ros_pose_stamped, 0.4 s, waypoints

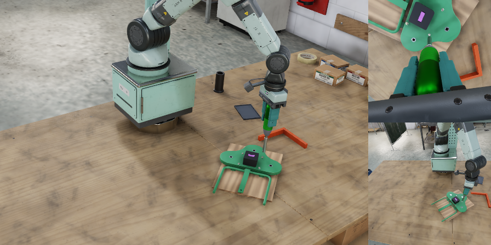R 439 180 940, 0 2 -100, -97 25 0, 32. Camera 1353 -860 1736, -68 51 -52, 57 82 5
pose: {position: {x: 0.4388, y: 0.1803, z: 0.9405}, orientation: {x: -0.611, y: 0.791, z: 0.006, w: 0.007}}
gripper: {position: 0.0323}

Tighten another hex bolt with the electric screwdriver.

pose: {position: {x: 0.4380, y: 0.1786, z: 0.9125}, orientation: {x: -0.612, y: 0.791, z: 0.005, w: 0.005}}
gripper: {position: 0.0003}
